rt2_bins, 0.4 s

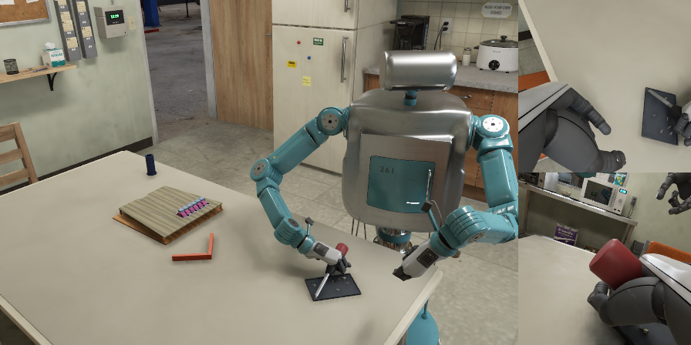R 365 -133 8, -27 44 -85, 47 84 28, 0, tips 35 65 102, 20 39 66, 6 39 65. L 510 35 178, -66 -34 -68, -74 44 50, 14, tips 15 -26 124, 15 -68 125, 7 -44 74. Base. Camera 1511 18 899, -85 -31 -43, -34 94 -3

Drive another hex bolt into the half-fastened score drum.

0 130 128 128 128 128 128 255 128 128 128 128 128 128 128 128 128 128 128 128 128 128 128 217 128 128 128 128 128 128 128 128 128 128 128 128
